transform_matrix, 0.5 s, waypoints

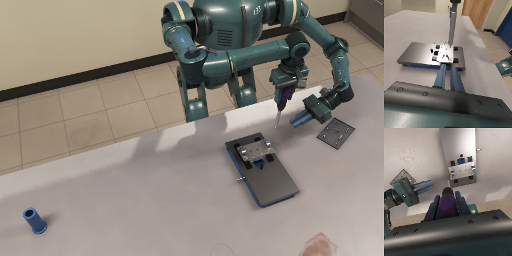R 433 19 286, 0 0 -100, 1 -100 0, 35. L 434 102 130, 3 -91 -42, -99 3 -14, 13. Base. Camera 1119 -560 1091, -62 23 -75, 35 94 0
right matrix: 1.000 0.012 0.000 0.433 0.012 -1.000 0.002 0.019 0.000 -0.002 -1.000 0.286; gripper: 0.035
left matrix: -0.140 -0.990 0.034 0.434 -0.418 0.028 -0.908 0.102 0.898 -0.141 -0.417 0.130; gripper: 0.013
base: 0.000 0.000 0.000

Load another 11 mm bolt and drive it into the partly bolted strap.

right matrix: 1.000 0.012 0.001 0.428 0.012 -1.000 0.002 -0.088 0.001 -0.002 -1.000 0.255; gripper: 0.000
left matrix: -0.759 -0.651 0.009 0.447 -0.503 0.578 -0.642 0.165 0.413 -0.492 -0.766 0.106; gripper: 0.016
